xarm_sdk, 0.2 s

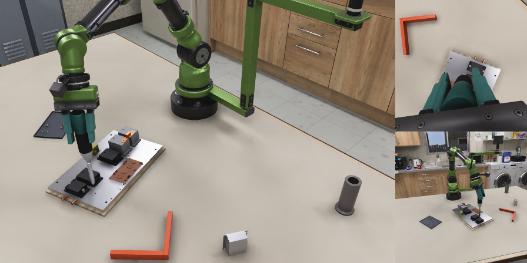R 492 145 193, 21 28 -94, 79 -61 0, 38. Camera 781 890 757, -54 -60 -59, -74 67 0
arm.set_servo_cartesian([491.9, 145.3, 193.2, -180.0, -20.5, 52.3])
arm.set_gripper_position(347)

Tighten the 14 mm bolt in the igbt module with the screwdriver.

arm.set_servo_cartesian([491.9, 145.1, 192.5, -180.0, -20.4, 52.3])
arm.set_gripper_position(13)
